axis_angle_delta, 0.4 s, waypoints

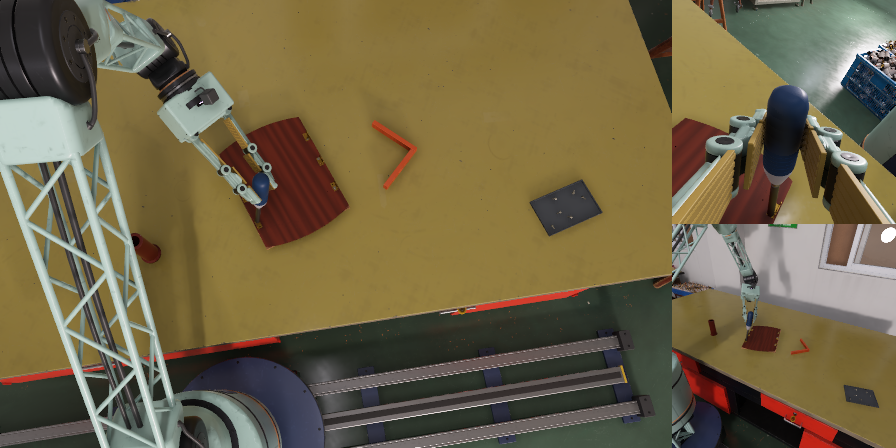R 533 -195 193, -71 -48 -51, -64 75 18, 35. Base. Camera 107 -308 1235, 30 -3 -95, -13 -99 -1

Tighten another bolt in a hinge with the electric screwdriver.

position: 1.1 -3.1 -1.0; rotation: 0.95 0.31 0.07 10.2; gripper: 2.6
base: 0.0 0.0 0.0
